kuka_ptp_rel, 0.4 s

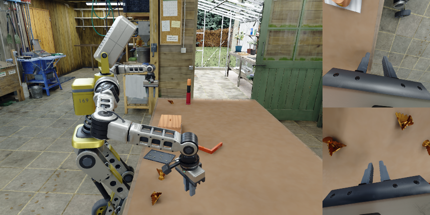R joints 110 97 -119 78 -81 77 -39, 324 -600 92, 11 12 -99, -34 94 8, 18. L joints 91 83 -87 111 91 -94 99, 370 394 173, 0 0 -100, -94 33 0, 36. Torso joints 368. Base. Camera 65 -1239 646, 22 92 -32, 97 -23 0

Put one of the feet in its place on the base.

R: PTP_REL {A1 -3.58, A2 -6.73, A3 -3.00, A4 -22.10, A5 5.36, A6 -3.67, A7 -10.24}
L: PTP_REL {A1 0.16, A2 -0.04, A3 0.17, A4 -0.07, A5 0.15, A6 -0.31, A7 -0.01}
SET_torso({t1 -1.9})
